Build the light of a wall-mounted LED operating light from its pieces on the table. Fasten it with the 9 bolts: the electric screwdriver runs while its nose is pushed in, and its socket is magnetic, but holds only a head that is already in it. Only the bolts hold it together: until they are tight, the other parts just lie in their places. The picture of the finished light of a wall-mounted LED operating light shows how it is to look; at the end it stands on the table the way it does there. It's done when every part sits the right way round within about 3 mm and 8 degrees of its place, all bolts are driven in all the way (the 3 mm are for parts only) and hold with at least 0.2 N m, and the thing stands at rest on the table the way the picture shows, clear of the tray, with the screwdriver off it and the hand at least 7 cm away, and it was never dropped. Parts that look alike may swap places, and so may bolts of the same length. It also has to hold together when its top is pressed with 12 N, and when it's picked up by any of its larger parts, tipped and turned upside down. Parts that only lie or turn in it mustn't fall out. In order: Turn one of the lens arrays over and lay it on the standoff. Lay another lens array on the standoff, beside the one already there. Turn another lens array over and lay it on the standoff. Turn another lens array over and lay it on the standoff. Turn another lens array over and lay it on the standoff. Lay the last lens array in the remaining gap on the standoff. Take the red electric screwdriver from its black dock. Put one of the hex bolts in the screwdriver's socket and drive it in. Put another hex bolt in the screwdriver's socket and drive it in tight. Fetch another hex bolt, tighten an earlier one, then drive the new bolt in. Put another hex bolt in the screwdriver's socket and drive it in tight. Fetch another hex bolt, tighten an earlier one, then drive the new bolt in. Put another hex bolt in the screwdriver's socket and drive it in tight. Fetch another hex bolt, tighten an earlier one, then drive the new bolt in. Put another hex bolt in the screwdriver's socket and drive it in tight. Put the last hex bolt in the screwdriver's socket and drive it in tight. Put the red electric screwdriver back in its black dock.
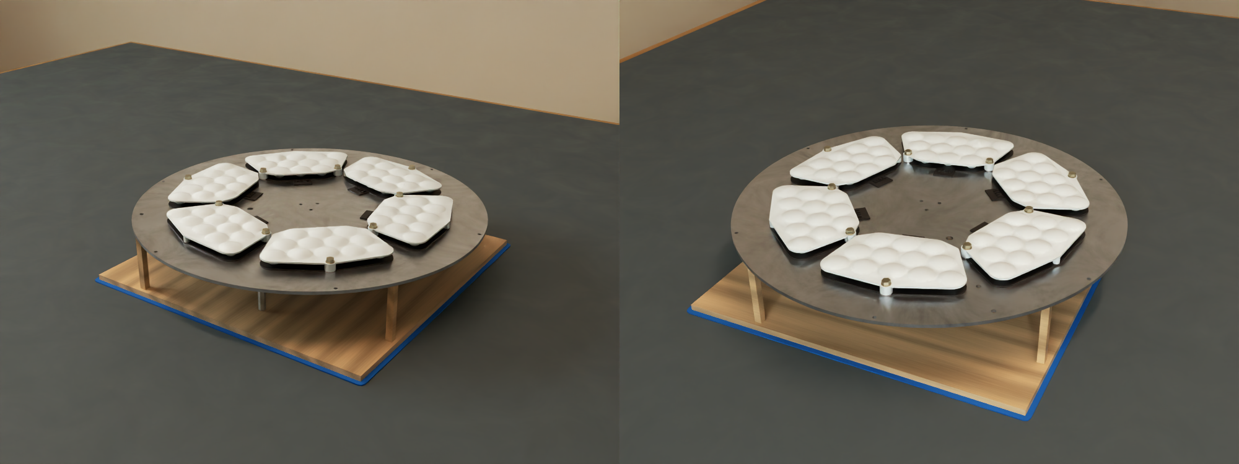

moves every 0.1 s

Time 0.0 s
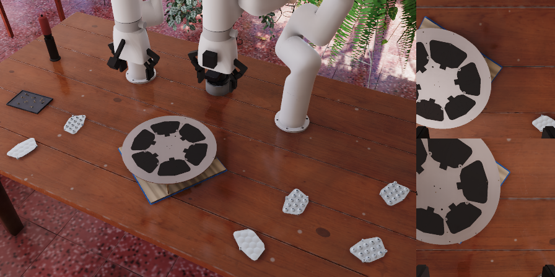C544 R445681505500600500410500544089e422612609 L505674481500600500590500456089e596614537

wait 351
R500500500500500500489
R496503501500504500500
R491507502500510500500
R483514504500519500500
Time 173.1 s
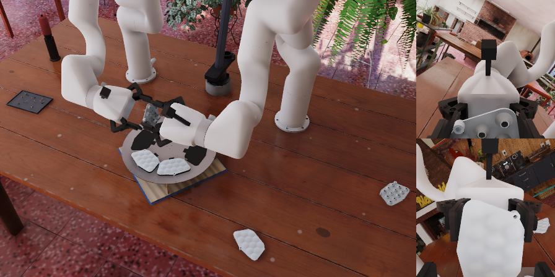C544 R453696475590499456462549422080e417618572 L457689467410500545539450578062e548619511

hold
hold
hold
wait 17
R501500499
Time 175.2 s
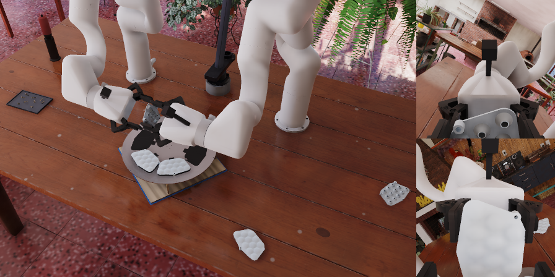C544 R453696475589499455462549422080e417618572 L457689467410500544538450578062e548619511

R505501496501500500500
R508502494
R508502494
R505502495
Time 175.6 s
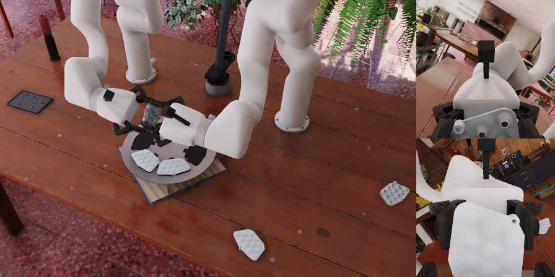C544 R456697472590499455462549422080e418619571 L457689467410500544538450578062e548619511

R505501497
R504500498
hold
R501500500
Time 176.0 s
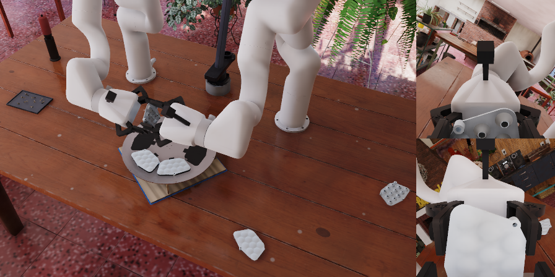C544 R457697472589499455462549422080e418619570 L457689467410500544538450578062e548619511

R501500500501500500480
hold
hold
hold
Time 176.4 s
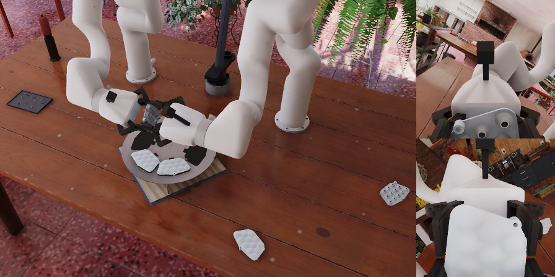C544 R458697472590499456462550422064e418619570 L457689467410500544538450578062e548619511

hold
R499500500
hold
hold
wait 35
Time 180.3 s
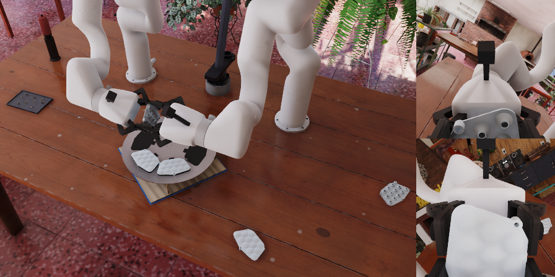C544 R458697472590499456462550422064e418619570 L457689467410500544538450578062e548619511

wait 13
L500500500500500500516
hold
hold
hold
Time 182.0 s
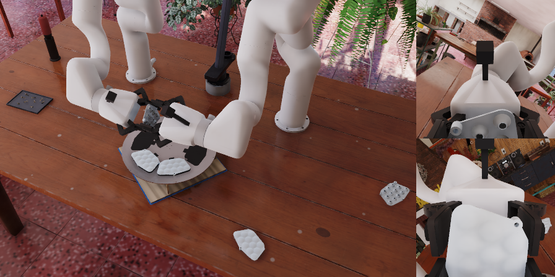C544 R457697472589500455462550422064e418619570 L457689467410500544538450578072e548619511

L501500499
hold
hold
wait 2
R496500502 L505500498
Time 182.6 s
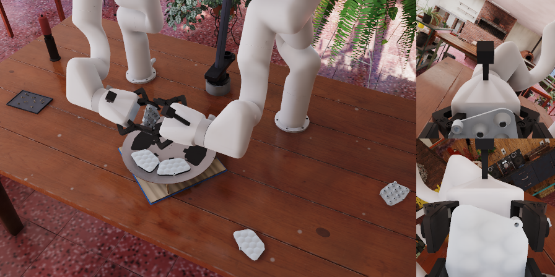C544 R457697472589499455462550422064e418619570 L457689467410500544538450578078e548619511

R490499506 L513500494
R486503512498500508500 L526502488500500498500
R490511517496499520500 L538506484500500495500
R496516520495497529500 L547511481499499491500
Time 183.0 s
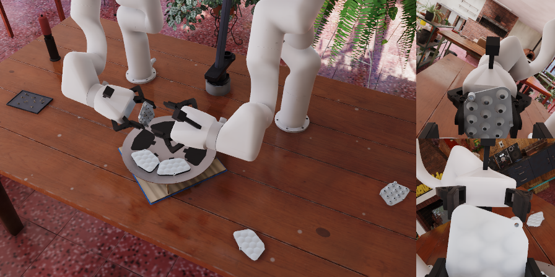C544 R453699476589510456456542421064e419617576 L467690463410503544536449578078e551618510

R502518520495495533500 L551514482499500489500
R506518519495493535500 L550516483499500487500e510497498
R507519518496491535500 L549516482498500486500
R506518518497490534500 L548515483498500485500
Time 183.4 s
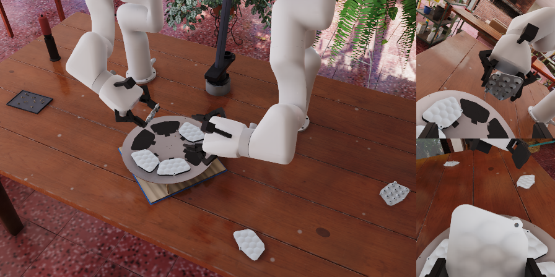C544 R454706484581543461450516415064e426612589 L486696456411518543527445579078e557616509

R505519519498488533500 L548515484498500485500
R507518519499486533500 L550515483498499485500
R506518519500484533500 L550514482498499485500
R506517518501483532500 L551515483498498485500e503500498
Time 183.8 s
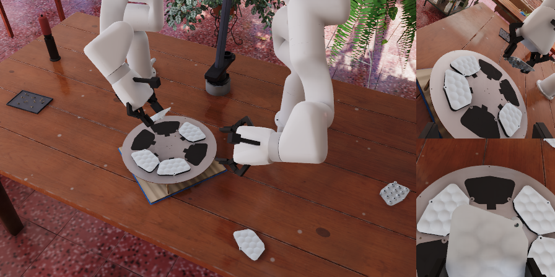C544 R456714492558576472466492406064e430611598 L507702449416537540514443581078e561616509

R505518518503482530500 L552516485498498485500
R506519518505480529500 L553516487498498485500
R505520519507480529500 L554515487497498484500
R504524518508481526500 L554515488497498484500e500501498
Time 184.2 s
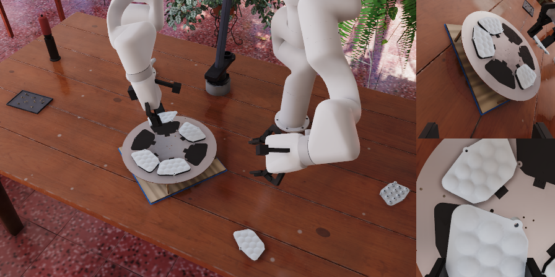C544 R458721499526596488498488401064e432612597 L530709443425555536499444583078e563616508

R503529515508484521500 L552514489497497485500
R502527511506490513500 L550515492497497486500
R503519505503495506500 L553516493497497485500
R501510501 L553516494497497485500e496502496
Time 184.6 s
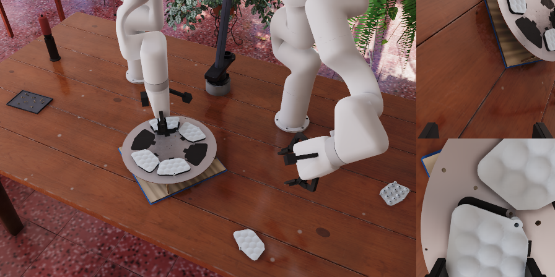C544 R459732505501600500519499402064e432613588 L553715439437572530483450585078e563616507

L553516495497496485500
L551516496497496486500
R500500500 L553518498496496486500e494503494
L551517499496496486500
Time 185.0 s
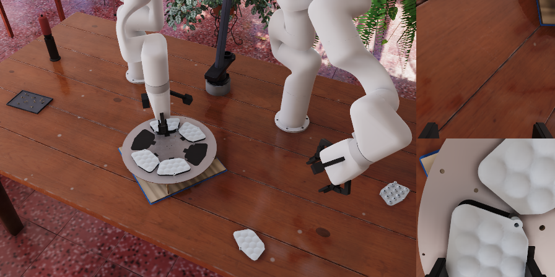C544 R459734505500600500520500402064e431613587 L578723437454586522467460585078e561617504

L553516500496496486500
L554516501495495486500e494505491
L555516503495495486500
L552516503495495486500
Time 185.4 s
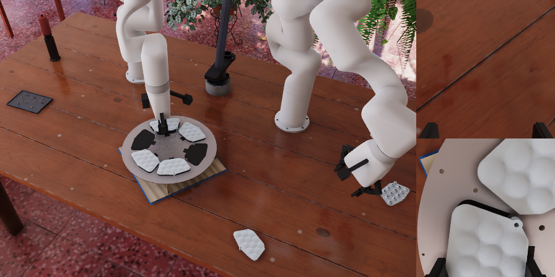C544 R459734505501600500520500402064e431613587 L602730438471595514454473585078e559619500

L552517503495495486500
L548518503495496487500e496509484
L550519504494495487500
L547520503494495488500
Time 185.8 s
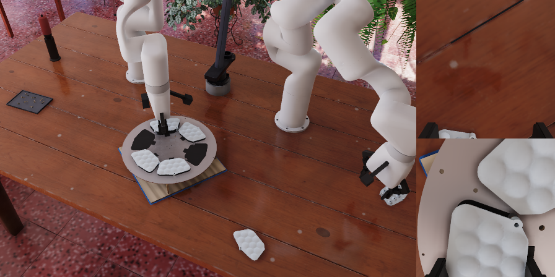C544 R459734505500600500520500402064e431613587 L624737439488599506444489582078e559623493

L543522503495496489500e504513478
L530521502496497492500
L516518501497498495500
L505510499
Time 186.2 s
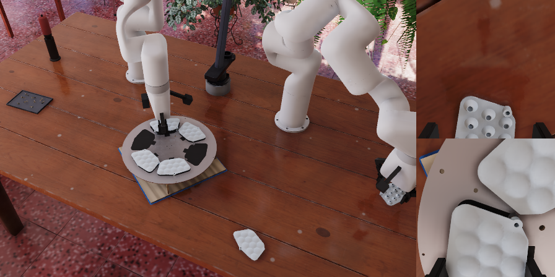C544 R459734505500600500520500402064e431613587 L638745440499600500440499580078e561627485

L500505500
hold
hold
hold
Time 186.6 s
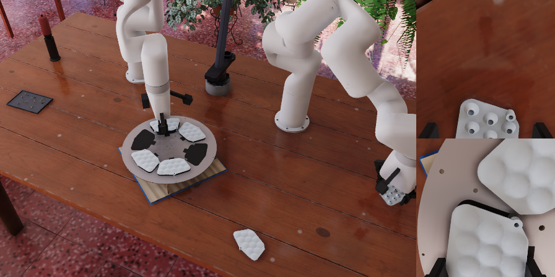C544 R459734505501600500520500402064e431613587 L638747441500600500440500580078e562628485

hold
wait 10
R500501500 L500503501
L500507502
R500502500 L500509502
